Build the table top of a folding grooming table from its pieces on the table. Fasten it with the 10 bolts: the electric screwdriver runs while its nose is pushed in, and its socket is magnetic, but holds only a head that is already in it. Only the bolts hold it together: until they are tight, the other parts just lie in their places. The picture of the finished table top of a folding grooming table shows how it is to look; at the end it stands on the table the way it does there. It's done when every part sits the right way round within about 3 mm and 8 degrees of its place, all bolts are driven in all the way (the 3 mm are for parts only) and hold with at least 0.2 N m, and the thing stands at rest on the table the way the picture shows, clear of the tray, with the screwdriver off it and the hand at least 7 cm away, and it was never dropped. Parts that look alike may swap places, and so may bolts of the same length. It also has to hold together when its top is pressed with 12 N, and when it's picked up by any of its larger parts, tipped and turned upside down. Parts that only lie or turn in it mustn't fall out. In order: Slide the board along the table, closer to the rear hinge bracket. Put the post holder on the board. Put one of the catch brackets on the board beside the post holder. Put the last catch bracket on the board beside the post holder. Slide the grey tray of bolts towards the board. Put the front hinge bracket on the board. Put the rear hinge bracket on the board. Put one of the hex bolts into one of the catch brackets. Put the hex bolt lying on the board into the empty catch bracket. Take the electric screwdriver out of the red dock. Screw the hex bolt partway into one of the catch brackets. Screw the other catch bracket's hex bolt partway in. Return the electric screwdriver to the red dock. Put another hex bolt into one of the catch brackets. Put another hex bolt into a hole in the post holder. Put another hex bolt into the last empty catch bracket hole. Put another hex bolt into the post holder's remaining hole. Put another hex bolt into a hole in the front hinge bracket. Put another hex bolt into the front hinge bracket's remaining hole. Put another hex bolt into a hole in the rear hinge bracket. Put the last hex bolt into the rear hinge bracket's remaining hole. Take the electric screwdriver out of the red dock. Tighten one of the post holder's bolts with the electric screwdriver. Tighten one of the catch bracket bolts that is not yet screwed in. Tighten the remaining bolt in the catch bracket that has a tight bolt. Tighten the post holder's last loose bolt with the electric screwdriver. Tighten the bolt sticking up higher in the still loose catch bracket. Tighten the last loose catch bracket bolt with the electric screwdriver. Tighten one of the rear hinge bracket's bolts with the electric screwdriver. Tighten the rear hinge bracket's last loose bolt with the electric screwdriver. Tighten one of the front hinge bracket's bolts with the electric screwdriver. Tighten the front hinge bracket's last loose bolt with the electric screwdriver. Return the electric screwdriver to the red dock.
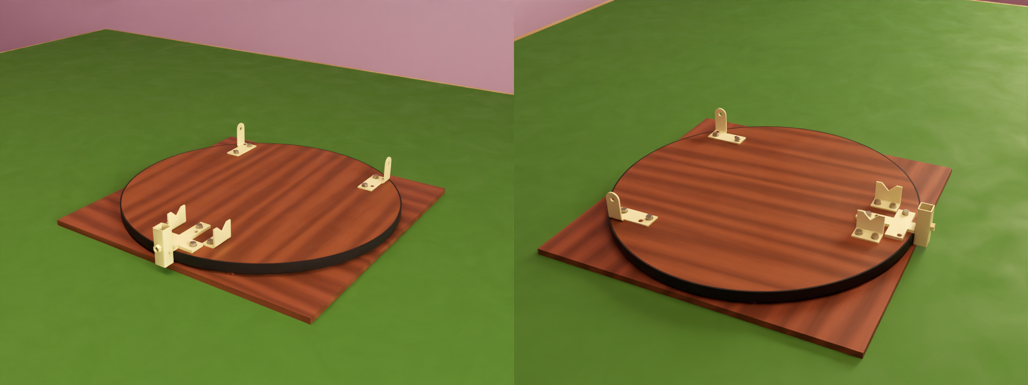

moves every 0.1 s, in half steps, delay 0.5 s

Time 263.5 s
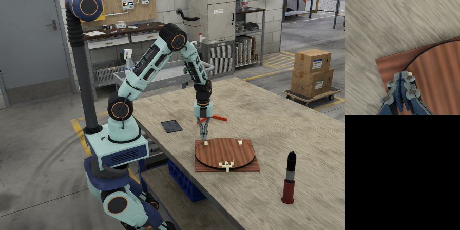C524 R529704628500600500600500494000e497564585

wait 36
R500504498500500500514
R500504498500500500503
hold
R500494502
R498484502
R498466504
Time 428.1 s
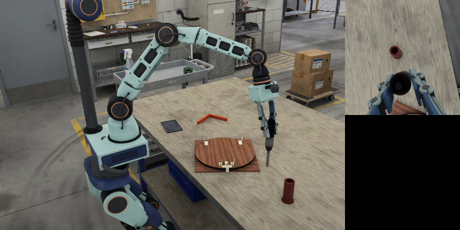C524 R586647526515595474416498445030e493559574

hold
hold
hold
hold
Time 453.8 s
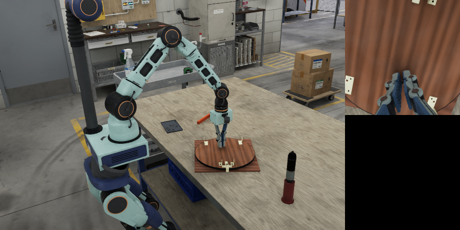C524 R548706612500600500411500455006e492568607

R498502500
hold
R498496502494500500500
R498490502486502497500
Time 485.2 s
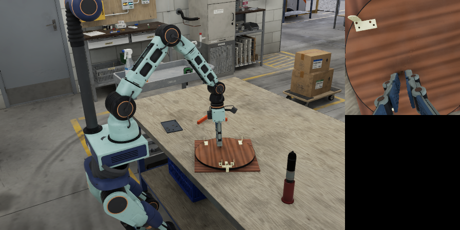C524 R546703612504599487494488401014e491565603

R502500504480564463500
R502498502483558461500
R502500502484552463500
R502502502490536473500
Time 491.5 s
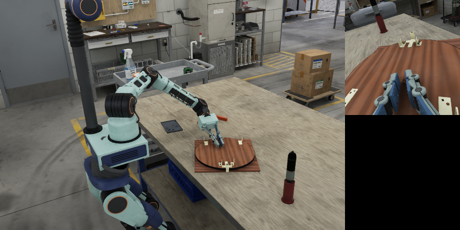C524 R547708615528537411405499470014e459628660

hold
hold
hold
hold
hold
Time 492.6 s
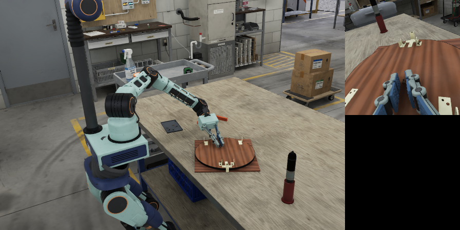C524 R547708615528537411405499470014e459628660

hold
hold
hold
hold
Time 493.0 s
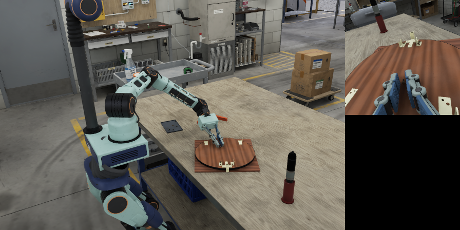C524 R547708615528537411405499470014e459628660

hold
hold
hold
hold
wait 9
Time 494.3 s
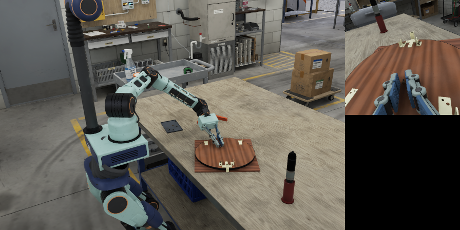C524 R547708615528537411405499470014e459628660

R500502498
hold
hold
hold
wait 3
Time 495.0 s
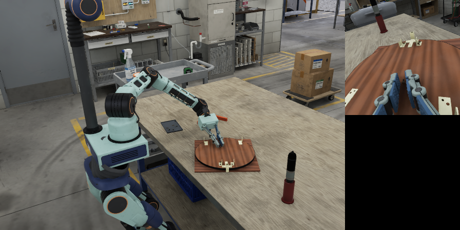C524 R547708615528537411405499470014e459628660

hold
hold
hold
hold
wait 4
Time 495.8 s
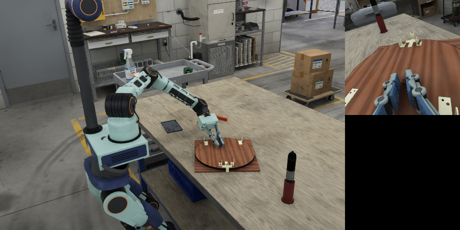C524 R547708615528537411405499470014e459628660

R502502496
hold
hold
hold
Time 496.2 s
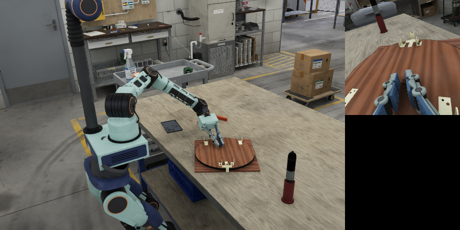C524 R547708615528537411405499470014e459628660

hold
hold
hold
hold
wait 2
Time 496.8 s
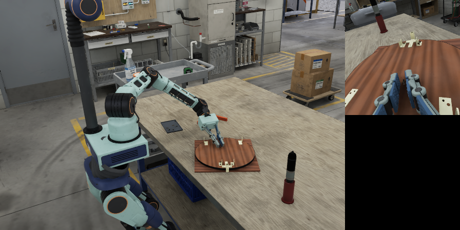C524 R547708615528537411405499470014e459628660

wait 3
R500502498500500500493
R500502498500500500493
R500502498500500500488
hold
hold
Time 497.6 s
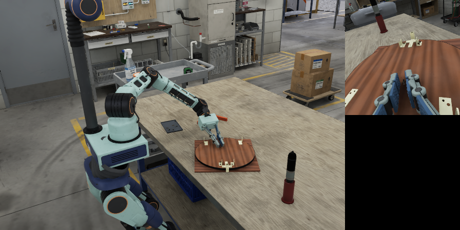C524 R547708615528537411405499470014e459628660

hold
hold
hold
hold
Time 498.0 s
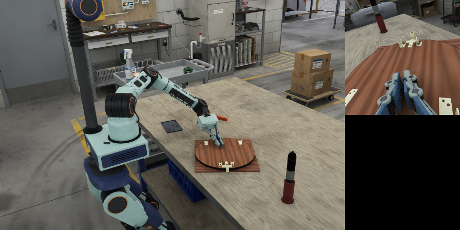C524 R547708615528537411405499470006e459628660

hold
hold
hold
hold
hold
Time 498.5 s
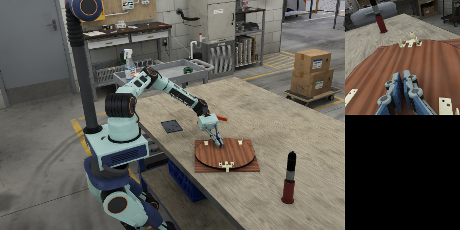C524 R547708615528537411405499470006e459628660

hold
hold
hold
hold
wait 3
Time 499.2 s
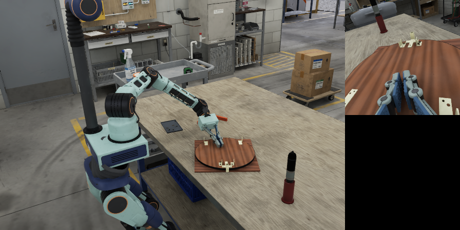C524 R547708615528537411405499470006e459628660

hold
hold
hold
hold
hold
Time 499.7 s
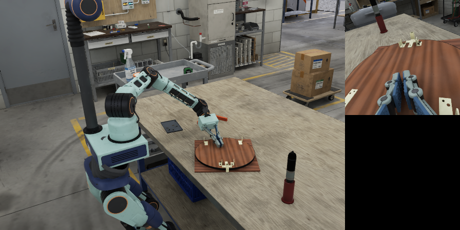C524 R547708615528537411405499470006e459628660

hold
hold
hold
hold
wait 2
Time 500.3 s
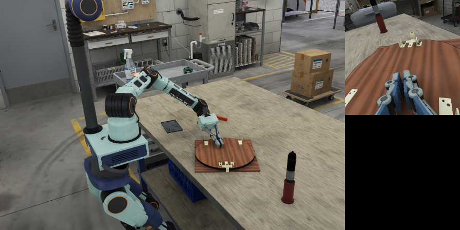C524 R547708615528537411405499470006e459628660

hold
hold
hold
hold
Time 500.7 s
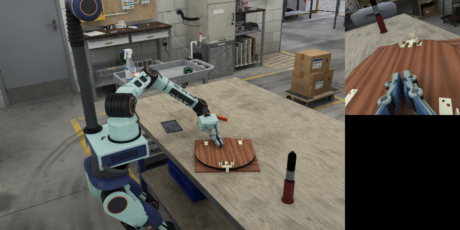C524 R547708615528537411405499470006e459628660

hold
R500498498
R500490494504500504500
R503482486509496515500
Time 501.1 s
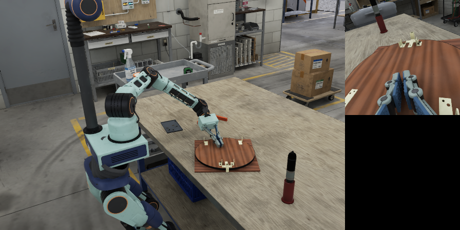C524 R547708615528537411405499470006e459628660

R506478468520490531500
R509480452529484544500
R512482443537478551500
R512486441539474551500
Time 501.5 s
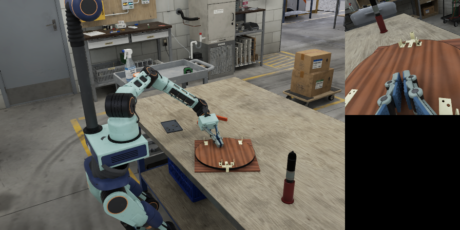C524 R547708614528538412405499470006e459628660

R512488439541470551500
R512490437543468549500
R512492439543466543500
R514492443544462539500
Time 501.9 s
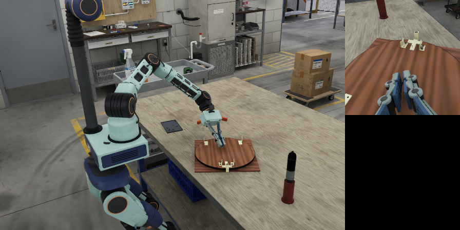C524 R548703607523558422411481459006e463610657

R514492441546460537500e564438342
R514494439548460533500e554462353
R514496441546460527500
R511496449543464521500
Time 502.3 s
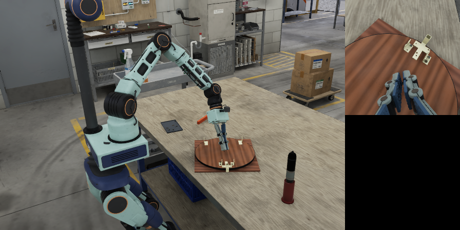C524 R551701594512585448433468433006e479580635

R508496462531474512500
R506498476520484507500
R503502492510492503500
R500502498
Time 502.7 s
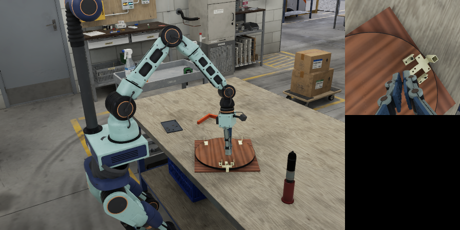C524 R553700581499598481464482408006e493566602

hold
hold
hold
hold
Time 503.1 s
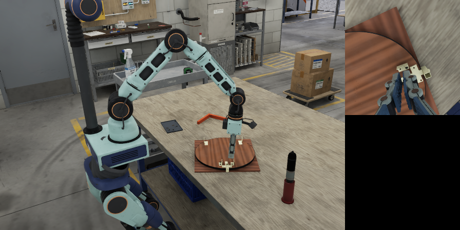C524 R555699574492600501481499402006e499566581

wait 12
R496504502
R490508503500500502500
R484514503
R484520503
R490522503
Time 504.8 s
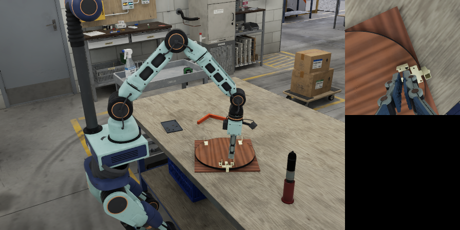C524 R555699574492600501482500402006e500566580

R498520502
R498514500
R500508500
R500506500
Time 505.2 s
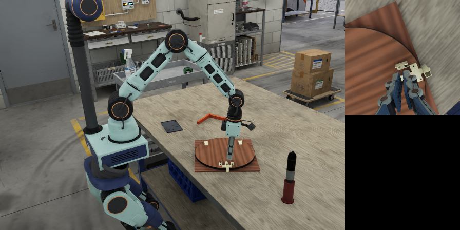C524 R552701574491600501482500402006e500566580

hold
R500504500
R500506500
hold
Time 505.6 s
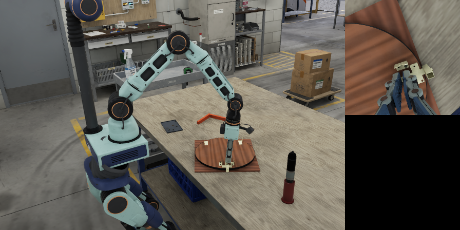C524 R552705575491600501482500402006e501568580

hold
hold
hold
hold
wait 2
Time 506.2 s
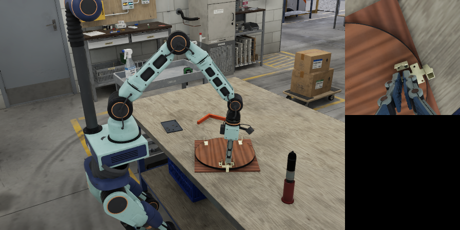C524 R552705575491600501482500402006e502568580

hold
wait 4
R502504500
R502502500
hold
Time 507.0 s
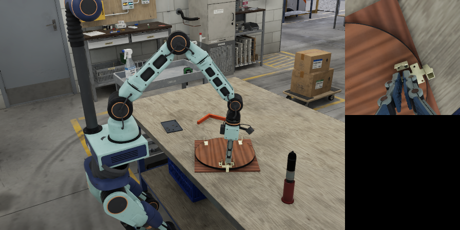C524 R552705575491600501482500402006e502568580

hold
R500502498
R500502498
R500502500
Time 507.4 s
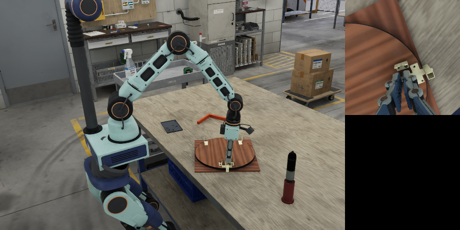C524 R552705575491600501482500402006e502568580

hold
hold
hold
hold
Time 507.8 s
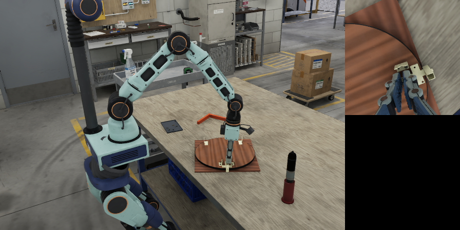C524 R552706574491600501482500402006e502568580

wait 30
R500502500
R500504500
R500506500
R500506500
hold
R500502500500500500514
R500502500500500500507
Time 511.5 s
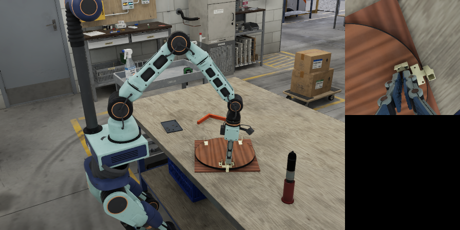C524 R552706575491600501482500402006e502568580

hold
hold
hold
R500500498
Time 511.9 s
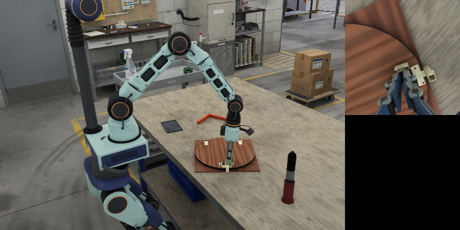C524 R552707575491600501482500402006e503569580

R498496498
R498486498
R500474500
R500458506500496500500
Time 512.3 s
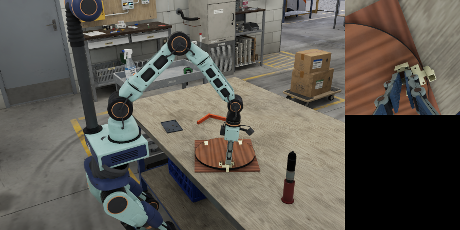C524 R552707575491600501482500402012e502569580

R493448514500488500504
R477460541502464498500
R461480568504440498500
R452490585506426498497
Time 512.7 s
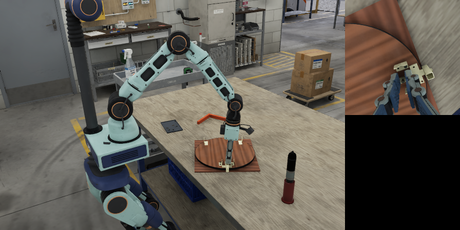C524 R552705574491600501482500402013e502568580

R450494587506422496500
R448496585504424496500
R448494585504424498500
R448496589506422498500
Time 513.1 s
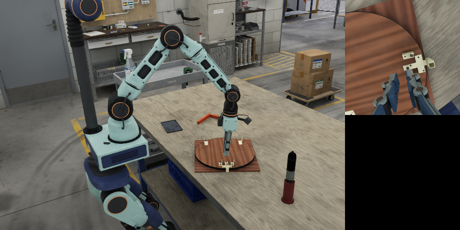C524 R548696580492600501501501400017e495562581

R450498585506424498500
R450500587504422498500
R452500585504424498500
R452502587504424498500
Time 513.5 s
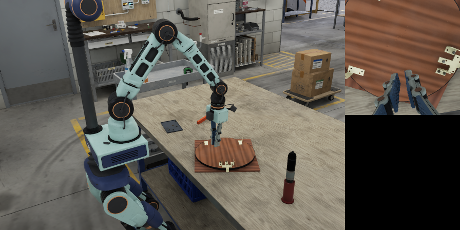C524 R538695599494600500555503417014e488557584

R450502587504424498500
R450504589504424498500
R450506587504422498500
R450508587502422498500
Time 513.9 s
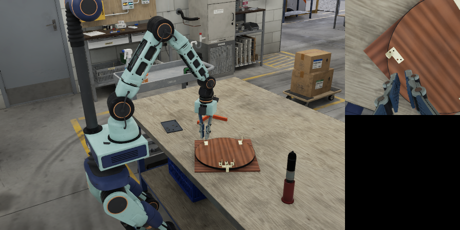C524 R527694617496600500592504461014e484555588

R450510587502424498500
R452510587504426498500
R450512585504424498500
R450512585502422498500
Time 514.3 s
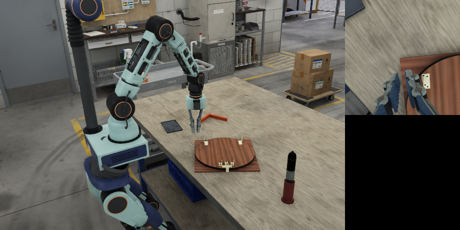C524 R517695636497600501598503518014e483555593

R448512585502424498500
R448512585502426498500
R450512585502426498500
R453514581500428498500
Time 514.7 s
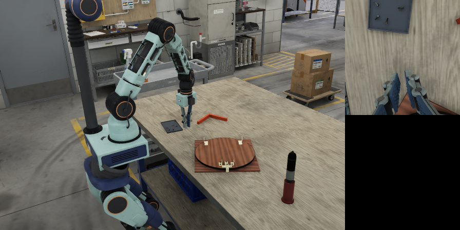C524 R507697655498600501573501569014e485559601

R457514573500432498500
R468510556502448500500
R482506535502470500500
R491502517502484500500
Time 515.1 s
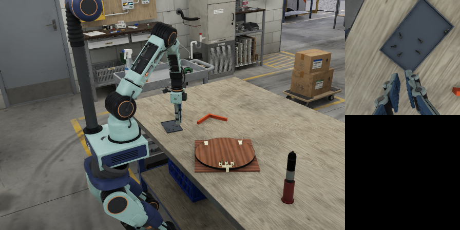C524 R496700674499600500524500597014e487565611

hold
hold
hold
R500500500
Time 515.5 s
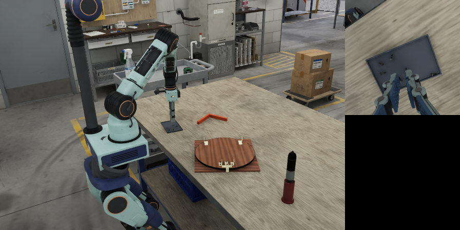C524 R488702688500600500480500598014e488574621

hold
hold
hold
hold
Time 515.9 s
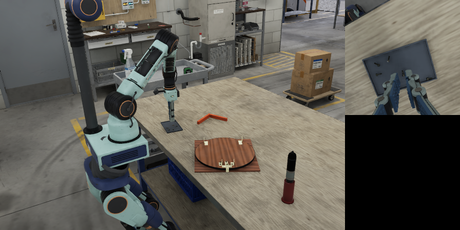C524 R487702689500600500475500597014e488575622

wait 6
R500508500
R500516500
R502528500
R502534500
R500532500
R500524500
R500514498
R500508500
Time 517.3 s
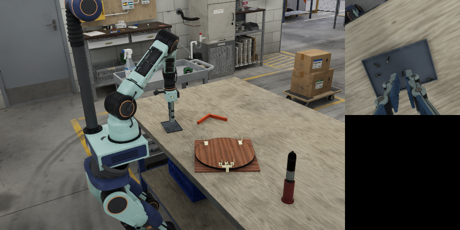C524 R487704689500600500475500597014e489576622

hold
hold
R498502500500500500493
R498502500500500500493
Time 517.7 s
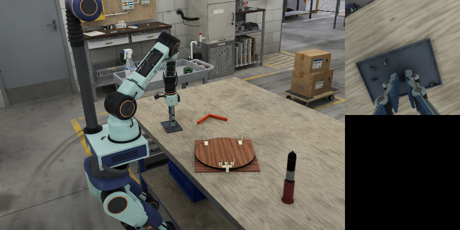C524 R488710689500600500475500597014e490579625

R500502500500500500493
hold
hold
hold
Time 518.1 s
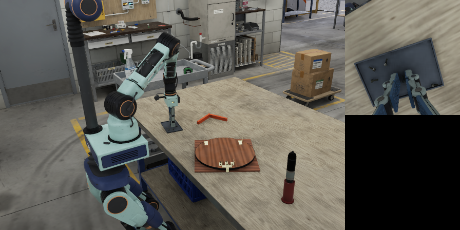C524 R488711689500600500475500597013e490580625

hold
hold
hold
hold
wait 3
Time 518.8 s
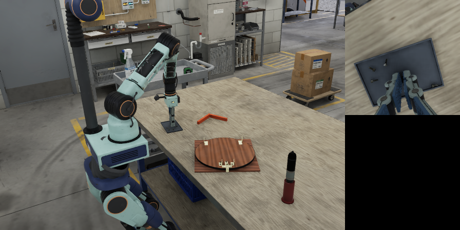C524 R488711689500600500475500597006e490580625

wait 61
R500498500
R498490502
R498476502
R500456500500502500500
R507446492500512500500
R520454477500538500500
R531468462500562500500
R535482454500574500500
R535492454500578500500
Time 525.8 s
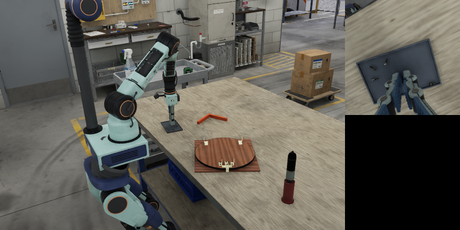C524 R487708689500600500476500597006e489578625

R537496454498578500500
R537496454498576502500
R537494454500578500500
R537494454500578500500
